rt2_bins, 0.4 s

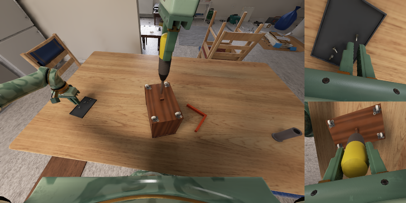R 441 -37 411, -1 9 -100, 99 13 0, 37. L 526 473 44, 1 0 -100, 6 100 0, 8. Base. Head 0 54. Camera 157 0 562, 59 0 -81, 0 -100 0

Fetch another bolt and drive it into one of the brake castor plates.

0 128 128 128 128 128 128 255 128 128 124 128 128 128 234 128 128 128 128 128
